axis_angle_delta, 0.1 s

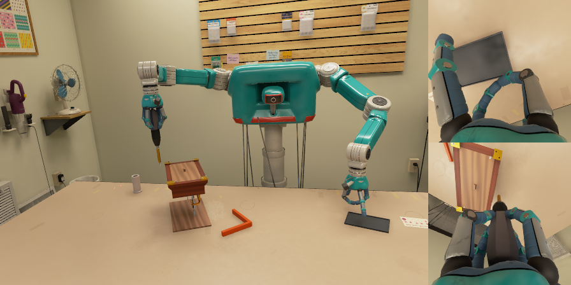R 552 -459 403, 0 -1 -100, -17 -99 1, 25, tips 0 -19 122, 19 0 122, 0 19 123, -17 0 122. L 507 306 57, 0 0 -100, 10 -100 0, 0, tips 0 6 111, 88 0 115, 0 -5 111, -87 0 115. Base. Camera 1654 -11 643, -95 -19 -27, -17 98 -7

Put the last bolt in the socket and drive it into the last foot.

right position: 0.0 0.0 0.1; gripper: 1.0; thumb: 0.1 2.4 -1.5; index: -3.4 -0.1 -2.6; middle: 0.5 -3.5 -2.6; ring: 2.6 -0.1 -1.6
left position: -0.3 -1.8 3.3; rotation: -0.28 0.96 0.00 0.1; gripper: 0.0; thumb: 0.0 -0.1 -0.1; index: 0.0 0.0 0.0; middle: 0.0 0.2 -0.2; ring: 0.0 0.0 0.0
base: 0.0 0.0 0.0
